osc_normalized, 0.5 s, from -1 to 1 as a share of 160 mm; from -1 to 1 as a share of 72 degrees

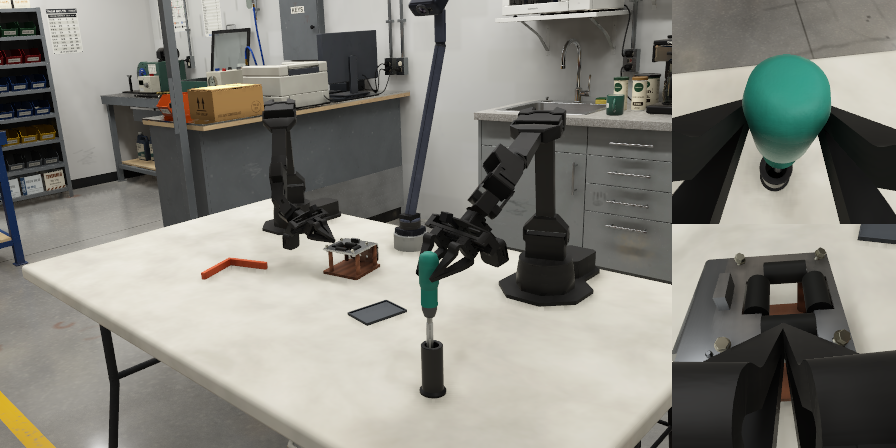R 271 -52 83, -15 87 -47, 99 16 0, 0. L 604 553 226, 76 -18 -62, -22 -98 1, 34. Camera 1430 1217 632, -65 -70 -28, -72 69 -6

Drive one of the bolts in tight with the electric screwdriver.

[0.000, 0.000, 0.000, 0.000, 0.000, -0.002, 1.00, 0.006, -0.282, 0.309, 0.007, -0.003, -0.068, 0.27]
